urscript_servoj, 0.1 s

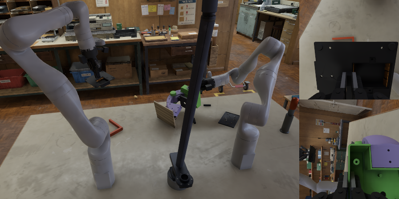R joints -38 65 -29 87 -48 76 55, 551 -222 176, -2 98 -18, 11 -17 -98, 2. L joints -76 27 -103 91 22 87 32, 396 330 389, 9 -13 -99, -85 -53 0, 7. Camera -644 199 813, 86 -11 -50, -14 -99 -3
servoj([-0.6644, 1.1327, -0.5093, 1.5124, -0.8331, 1.3227, 0.9651]) # right
rq_move(249) # right
servoj([-1.3322, 0.4727, -1.8044, 1.5882, 0.3800, 1.5246, 0.5569]) # left
rq_move(234) # left

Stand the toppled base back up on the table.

servoj([-0.6630, 1.1289, -0.5094, 1.5138, -0.8336, 1.3232, 0.9616]) # right
rq_move(255) # right
rq_move(254) # left
